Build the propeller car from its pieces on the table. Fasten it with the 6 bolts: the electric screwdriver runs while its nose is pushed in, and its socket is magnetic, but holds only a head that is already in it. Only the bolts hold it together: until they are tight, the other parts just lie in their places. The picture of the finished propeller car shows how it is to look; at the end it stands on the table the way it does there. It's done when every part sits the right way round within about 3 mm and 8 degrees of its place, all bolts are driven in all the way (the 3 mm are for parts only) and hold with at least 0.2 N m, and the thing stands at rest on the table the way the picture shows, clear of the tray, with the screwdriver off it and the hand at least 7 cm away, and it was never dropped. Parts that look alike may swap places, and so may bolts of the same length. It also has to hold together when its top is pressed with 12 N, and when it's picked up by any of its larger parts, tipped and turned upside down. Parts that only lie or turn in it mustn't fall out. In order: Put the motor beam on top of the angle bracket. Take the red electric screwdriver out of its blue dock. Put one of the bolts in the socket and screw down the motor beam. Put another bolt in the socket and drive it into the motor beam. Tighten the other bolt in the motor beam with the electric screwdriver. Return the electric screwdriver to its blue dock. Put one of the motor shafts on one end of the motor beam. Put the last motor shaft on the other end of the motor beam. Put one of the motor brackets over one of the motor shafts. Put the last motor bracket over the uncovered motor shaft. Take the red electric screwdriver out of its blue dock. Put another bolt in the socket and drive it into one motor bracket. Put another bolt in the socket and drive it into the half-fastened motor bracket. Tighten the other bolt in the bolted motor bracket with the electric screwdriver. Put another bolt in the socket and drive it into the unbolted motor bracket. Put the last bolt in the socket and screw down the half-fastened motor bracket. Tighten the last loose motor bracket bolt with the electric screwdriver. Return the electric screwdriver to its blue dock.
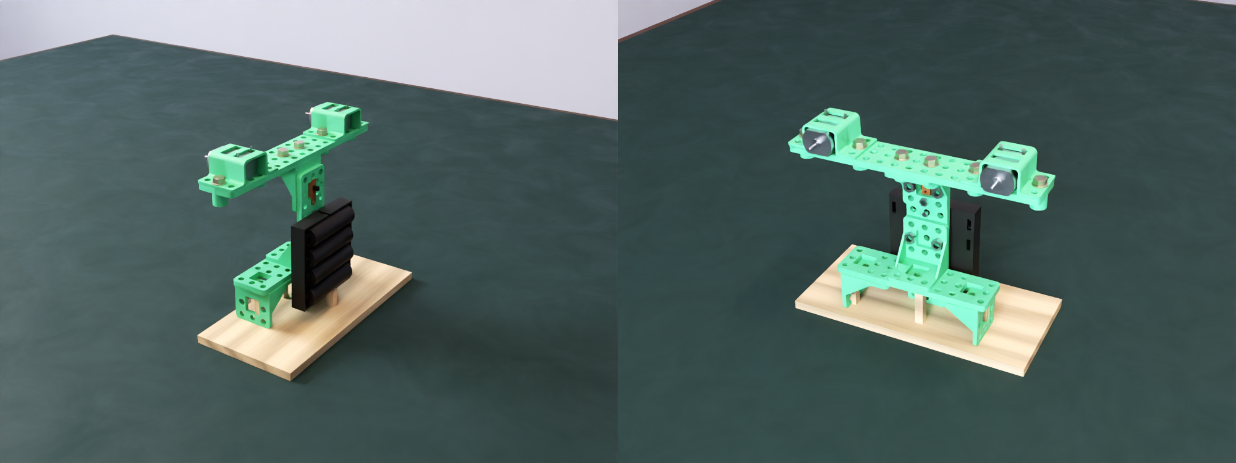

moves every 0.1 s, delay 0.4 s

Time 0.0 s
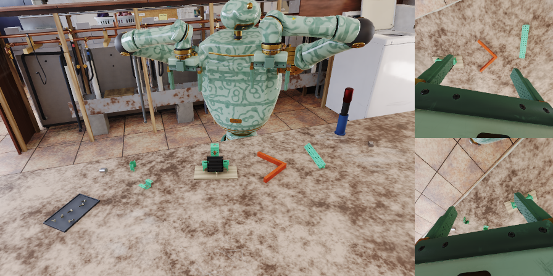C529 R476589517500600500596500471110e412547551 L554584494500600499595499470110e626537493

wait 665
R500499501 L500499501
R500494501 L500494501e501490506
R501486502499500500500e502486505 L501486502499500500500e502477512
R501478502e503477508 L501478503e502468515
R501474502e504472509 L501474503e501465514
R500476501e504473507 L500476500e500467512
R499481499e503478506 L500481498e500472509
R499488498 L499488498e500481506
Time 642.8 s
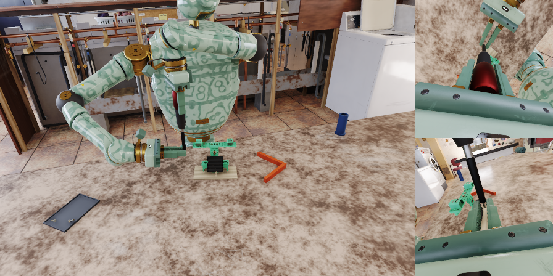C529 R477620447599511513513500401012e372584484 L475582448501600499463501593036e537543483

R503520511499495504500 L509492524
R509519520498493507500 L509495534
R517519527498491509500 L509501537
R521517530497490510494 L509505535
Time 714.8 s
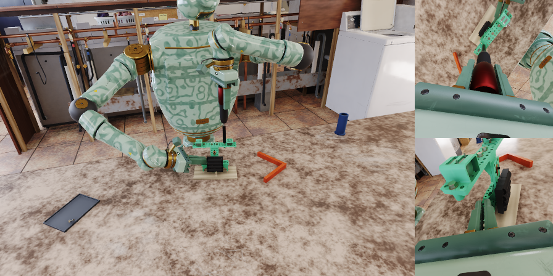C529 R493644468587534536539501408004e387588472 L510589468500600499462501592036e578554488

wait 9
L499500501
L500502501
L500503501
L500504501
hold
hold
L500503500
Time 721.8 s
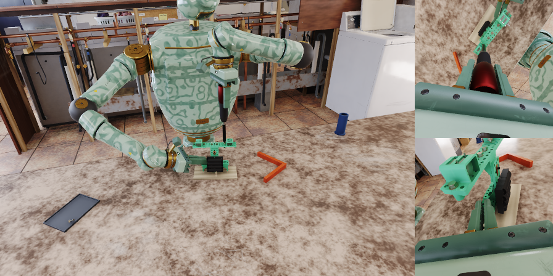C529 R493644468587534536539501408004e387588472 L510587468500600499462501593036e578552489

R485486494503502504500
R479485491508504508514e488474498
R471488485514508516500
R464492479519512522500
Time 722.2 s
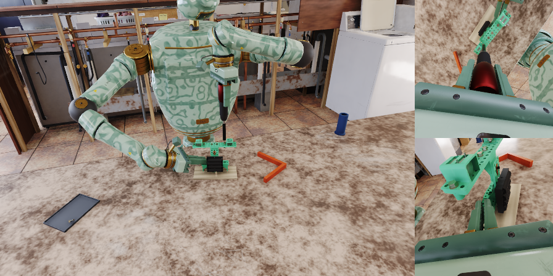C529 R492644468587534536538501408004e387587472 L510586468500600499462501592036e577552489

R458495476522516525500
R455497475523518526500
R454499474522520526500e490474506
R454500473520522526500e488485510
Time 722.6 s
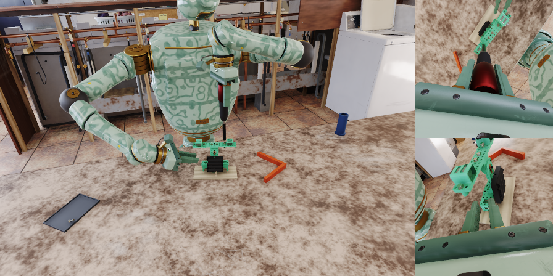C529 R483639463584542535531516406018e381576472 L510586468500600499462501592036e577552489

R454501474519524526500e489490510
R455502474518526525500e490494508
R455503473517527524500e493494506
R454504472515528524500e496496504
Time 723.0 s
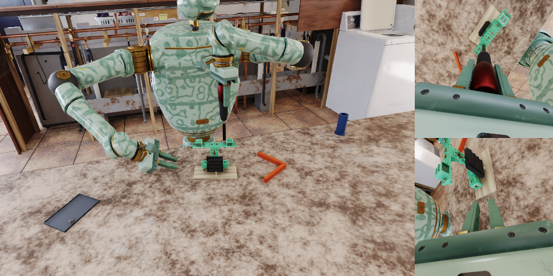C529 R463637453574560531493552415018e376563474 L510586468500600499462501592036e577552489

R453503471513530524500
R452504472512531523500e500496500
R453504471510532522500
R453505471508533521500e502500498
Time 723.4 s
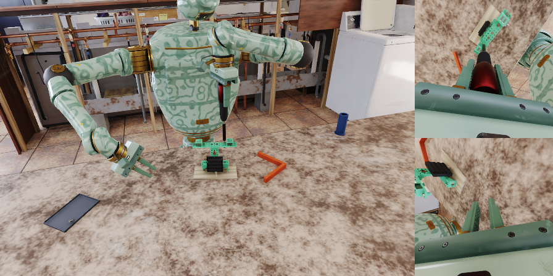C529 R443638442559577525445561443018e372560478 L510587468500600499462501592036e577552488

R455506472506534520500
R455508473505535520500
R455510471503535519500e508504492
R455512472500534518500
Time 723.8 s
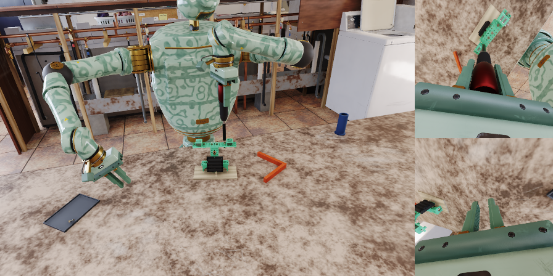C529 R423639430541590517411543488018e371558479 L510586468500600499462501592036e577552489

R459514476499532516500
R466513481497529513500
R477513488497521510500
R487512493498514507500
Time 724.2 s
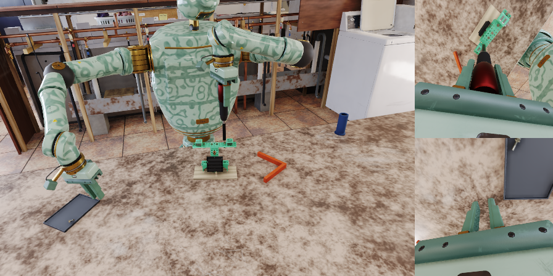C529 R404642418521597509409516538018e374558476 L510586468500600499462501592036e577552488

R495507497
R498502499499502501500
hold
R500499501
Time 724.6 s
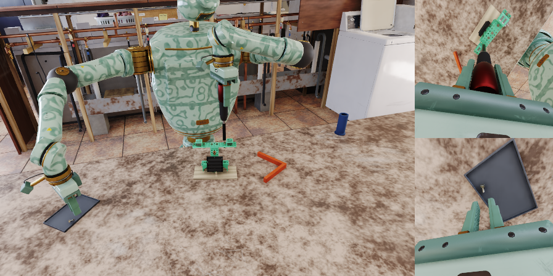C529 R389648410504600502430501572018e377561473 L510586468500600499462501592036e577552488

hold
hold
hold
hold
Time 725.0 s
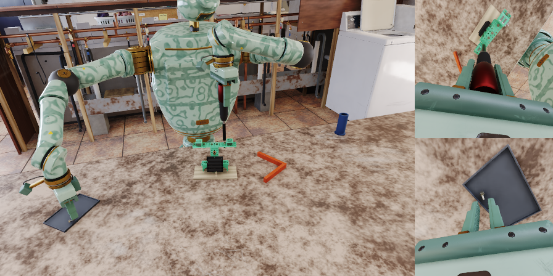C529 R388650409501600501435500576018e378562472 L510586468500600499462501592036e577552488

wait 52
R500500500500500500490
R499503500
R499507499
R499507499
R499505499500499500500
R497502498
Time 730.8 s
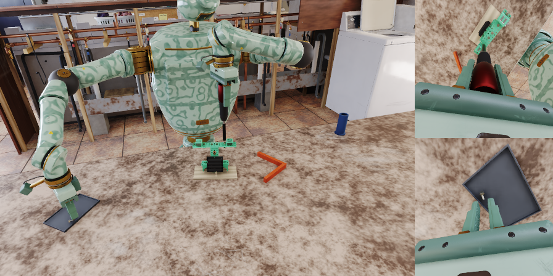C529 R388650409501600501435500576005e378562472 L510586468500600499462501592036e577552488

R496501498
R496500498
R496499497
R496498497
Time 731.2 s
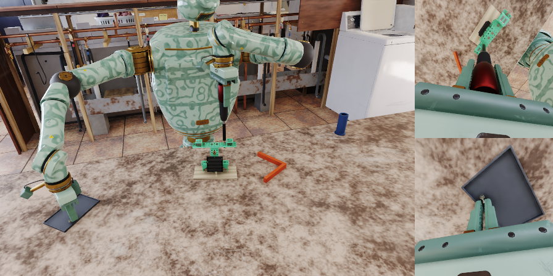C529 R388653409501600501434500576006e379564471 L510586468500600499462501592036e577552488

R496499497
R496499497
R495499496
R495500496
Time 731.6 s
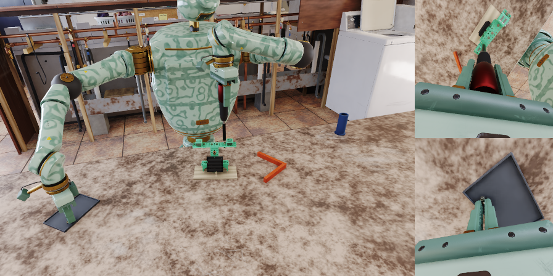C529 R386653407501600501434500575006e380565471 L510586468500600499462501592036e577552488

R495500497500500501504
R498500499
R501500501
hold
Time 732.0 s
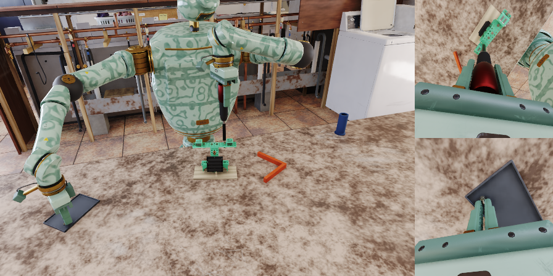C529 R384653406501600501434500575006e382566470 L510586468500600499462501592036e577552488

hold
hold
hold
hold
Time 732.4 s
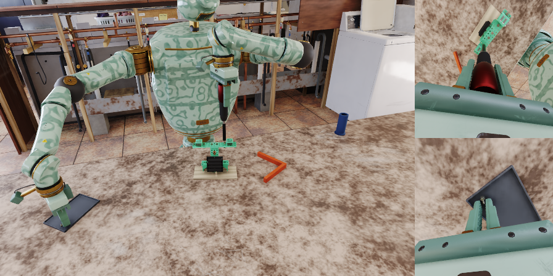C529 R383654405501600501434499575009e383567469 L510586468500600499462501592036e577552488

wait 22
R500500501500501500500
R500501501
R501502501
R501502500
hold
hold
R500500500499501500497
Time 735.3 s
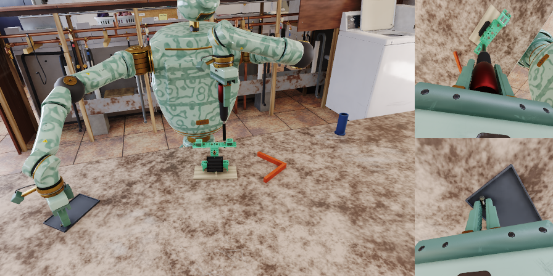C529 R383654405500600501435499576009e383567469 L510586468500600499462501592036e577552488

hold
R499500501500500500500
hold
hold
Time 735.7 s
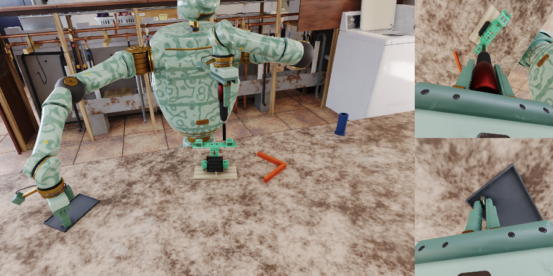C529 R383655405500600501435499576009e383568469 L510586468500600499462501592036e577552488

hold
hold
hold
hold
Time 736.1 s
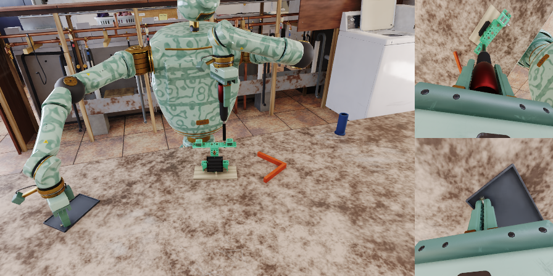C529 R383655405501600501435500576003e383568469 L510586468500600499462501592036e577552488

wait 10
R500498501
R500492501
R501484500500499499500
R505479502499495496500 L500498501
R510476506499489493500
R522476511497481488500
R534476516495474484500
R541477520492470482500
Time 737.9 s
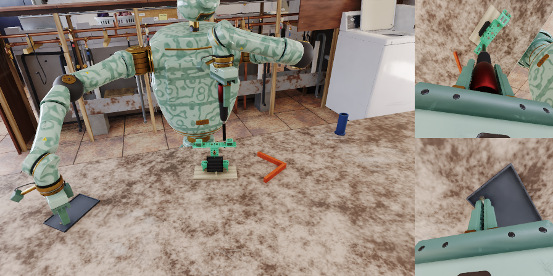C529 R383651405501600501435500576003e382566470 L510586468500600499462501592036e577552488

R545478522489469481500
R548480522487469480500
R549481522485470480500
R549482522482471481500
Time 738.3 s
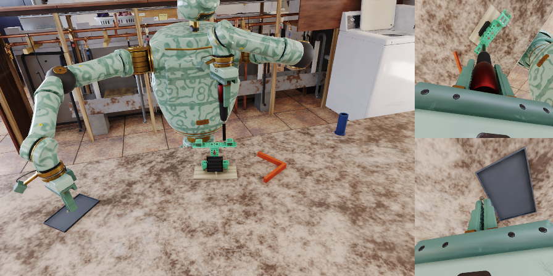C529 R392642409517598498419515556003e373560476 L510586468500600499462501592036e577552488

R549481523480472481500e489504516 L500497501
R549482524478474481500 L500492501
R548484525476476481500 L500486501
R547486524474477481500 L498482500
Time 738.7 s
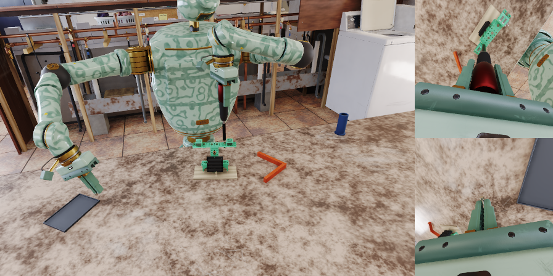C529 R412633418545589495412546509003e365561486 L510586468500600499462501592036e577552488

R548485522473479482500 L495479497
R548485523471482482500 L487480493
R547486525470483482500 L478483489e475489492
R546489525468486482500 L469487483
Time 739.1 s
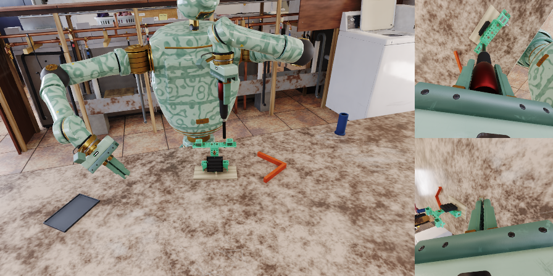C529 R433626427570571491432561460003e361563492 L510583468500600499462501592036e577550489

R545492524468488483500 L463490478
R542495522469491484500 L460493476
R537499519473494486500 L460497478
R526505513479497489500e512534503 L465503480
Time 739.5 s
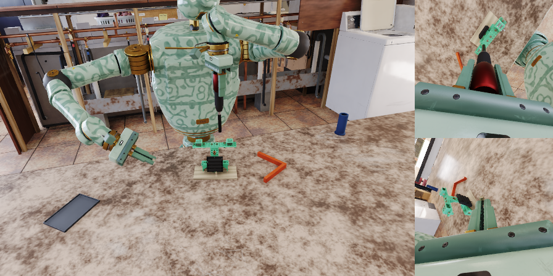C529 R454620436588546489465548420003e360569494 L505576465500600500462500592036e570544487

R515508507486498492500 L471508483
R507505503493499496500 L481511488
R502502502 L489510493
L496506497
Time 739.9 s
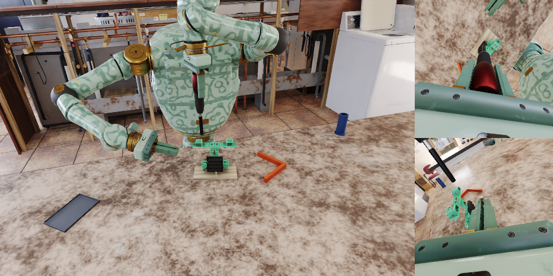C529 R472618445597520488485512402003e364583493 L488573455501600500462500592036e552539484

hold
hold
R500500500
hold
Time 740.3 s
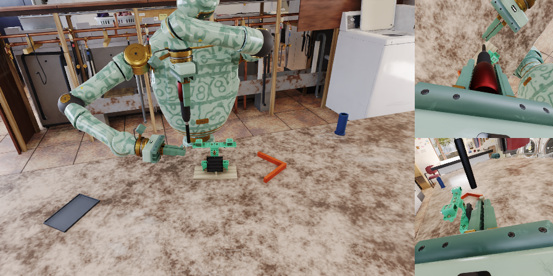C529 R476620447599511487487500401003e366590494 L479577449501600499462501592036e541541483

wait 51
L498498500
L493498498
L491500497
L492504498
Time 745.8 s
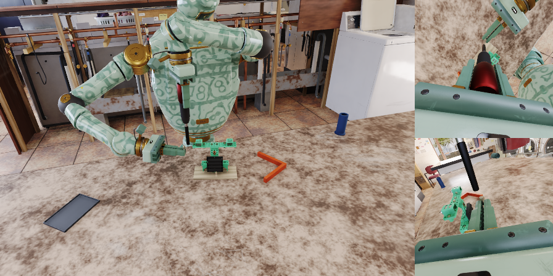C529 R476620447599511487487501401003e366590494 L478578449500600499462501592036e541541483

L495505499
R500499501 L498504500
L499502501
L500502501e500506499
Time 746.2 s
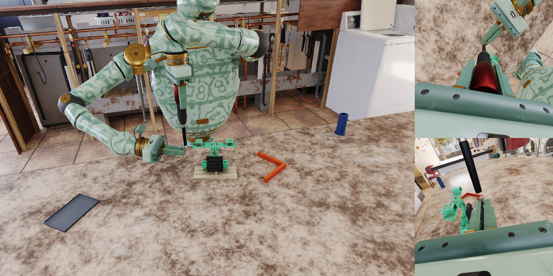C529 R476620447599511487487501401003e366590494 L476578448501600499462501592036e538541483

L500503501
L500504500
L500504500
L500504501
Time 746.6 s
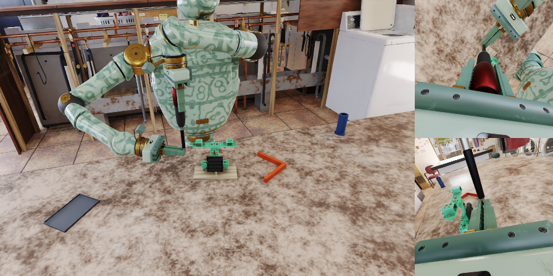C529 R476620447598511487487501401003e366590494 L475580448501600499462501592036e537542483

L500504501
hold
L500502500
L500502501
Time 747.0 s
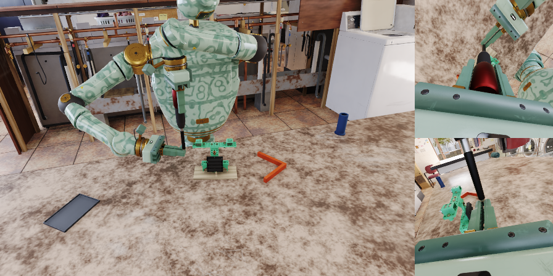C529 R476621447598512487487501401004e366590494 L475582448501600499462501592036e537544483

hold
hold
L500500501
L500498501
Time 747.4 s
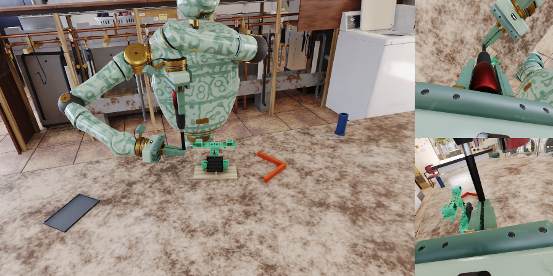C529 R476621447598512487487500401003e366590494 L475582448501600499462501592036e537545483

L500497501
hold
hold
hold
hold
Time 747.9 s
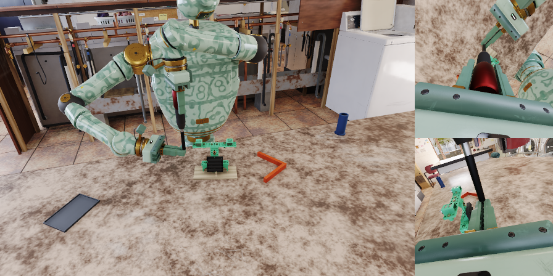C529 R476620447598512487487500401003e366590494 L475582448501600499462501592036e537544483

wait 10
R500498500500500499495
hold
hold
R501499501
hold
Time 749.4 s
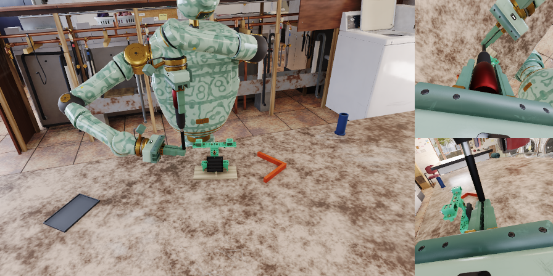C529 R476620447599511487487500401003e366590495 L475582448501600499462501592036e537544483

L500499501
hold
hold
hold
hold
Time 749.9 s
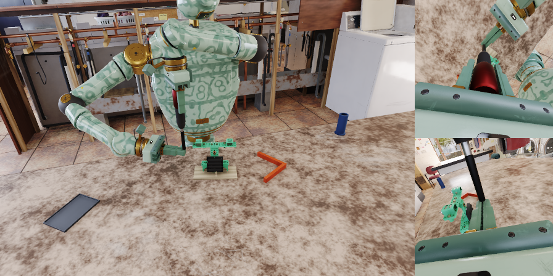C529 R476620447599511487487501401001e366590495 L475582448501600499462501592036e537544483

hold
hold
hold
hold
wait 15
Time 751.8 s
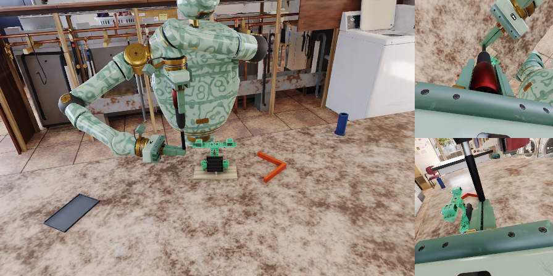C529 R476620447599511487487501401001e366590495 L475582448501600499462501592036e537544483

R500499501500500500514
R500499501500500500512
hold
R500500500
R499503500 L502496500
R498509501 L505490500
R497515502500499501500 L512485502
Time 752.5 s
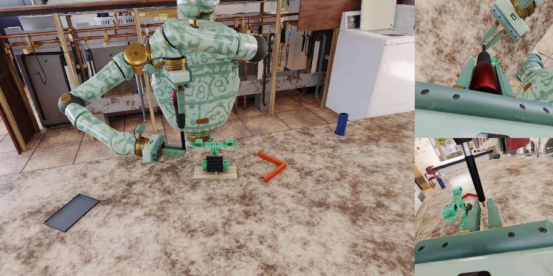C529 R476620447599511487487501401014e366590495 L475582448500600499462501592036e537544483

R498519505499497502500 L521482506
R501521510499493504500 L530483510
R508521517499487507500 L537486515
R515520524499483509500 L541491519
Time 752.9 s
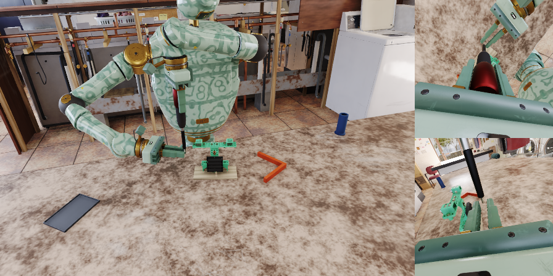C529 R476622447599511487487501401013e367591495 L476580448500600499462501592036e538543483

R521519530499480510500 L542495520e545504506
R523518532499478511493e522495471 L542498520
R523517528499479510500 L541501521
R521513523499482508500 L539503523
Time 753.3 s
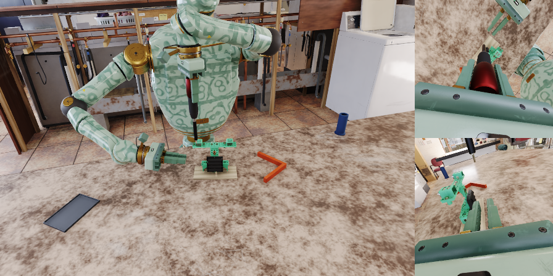C529 R477631451599516498498499400013e369593493 L487574452500600498462502592036e551540484

R518511517499489505500 L537510522
R512507508499495502500 L532514517e532516512
R506505503 L521517510
R501505501 L510519505
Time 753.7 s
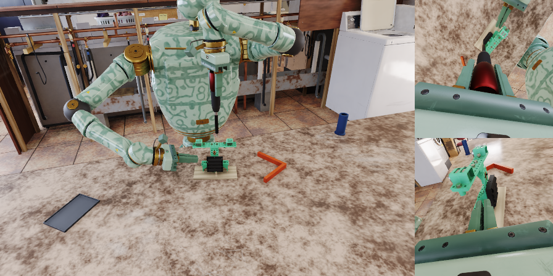C529 R486639463591530527528499404003e378592481 L505573460500600499462501592036e570541487

R499504501 L503519503
R499504501 L500515502
R500503500 L500507501
R500504500
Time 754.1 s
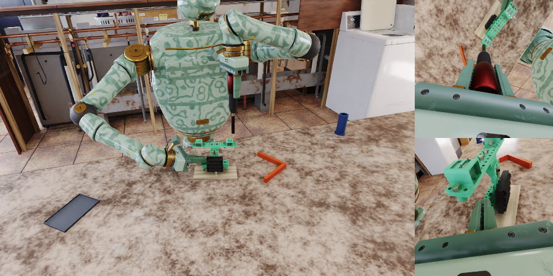C529 R492643468587534536539500408003e385593477 L519579467500600499462501592036e584548492

hold
hold
hold
hold
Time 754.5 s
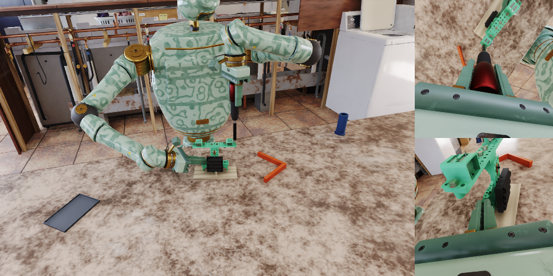C529 R492644468587534536539500408003e385594477 L520586467500600499462501592036e585552493

hold
hold
hold
hold
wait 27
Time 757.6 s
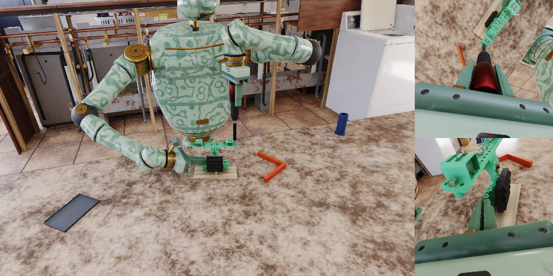C529 R492644468587534536539500408003e385595477 L519586467500600499462501592036e585552493

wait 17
L500499500
L500500500
hold
L500500501
L500500500
L500500500
L500500500
hold
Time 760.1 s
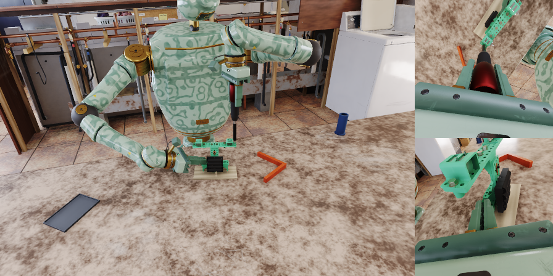C529 R492644468587534536539500408003e385595477 L519586467500600499462501592036e585552493

hold
hold
hold
L499499500
L499500500
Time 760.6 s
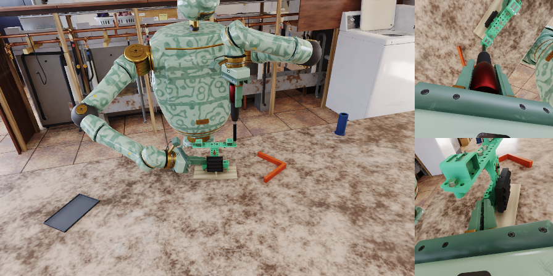C529 R492644468587534536539500408003e385595477 L520587467500600499462501592036e585553493

L500500500
hold
L500500501
hold
L500499500
hold
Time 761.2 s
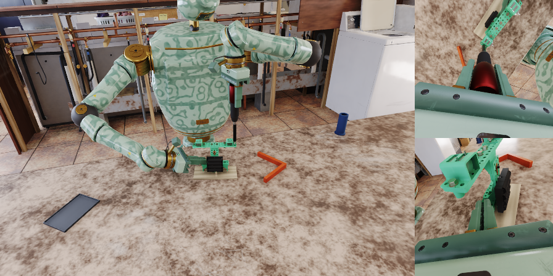C529 R492644468587534536539500408003e385595477 L519587467500600499462501592036e585553492

hold
hold
hold
hold
